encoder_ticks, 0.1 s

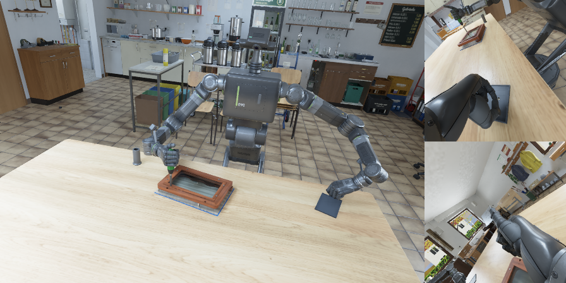R joints 16 37 -8 83 136 -57 -6, 482 -215 227, -12 99 6, 98 11 16, 0, tips 66 95 79, 23 37 65, 6 32 60, -11 30 59, -27 35 68. L joints 7 69 -19 73 111 -85 -93, 292 482 26, -21 -5 -98, -18 98 -1, 0, tips 18 -41 105, 19 -53 107, 7 -45 64, -10 -43 57, -22 -42 51. Torso joints 309. Base. Camera 1392 79 779, -87 -17 -45, -23 97 7
2231,2474,1954,2995,3591,1394,1981,0,66,95,79,23,37,65,6,32,60,-11,30,59,-27,35,68,2129,2837,1835,2878,3312,1076,989,0,18,-41,105,19,-53,107,7,-45,64,-10,-43,57,-22,-42,51,309,0,0,2048

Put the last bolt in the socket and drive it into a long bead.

2230,2465,1956,2985,3597,1388,1976,0,64,96,80,23,38,62,5,37,56,-12,33,55,-27,36,64,2133,2835,1834,2876,3311,1074,990,0,19,-46,102,20,-48,104,7,-45,63,-11,-43,56,-21,-41,52,309,0,0,2048
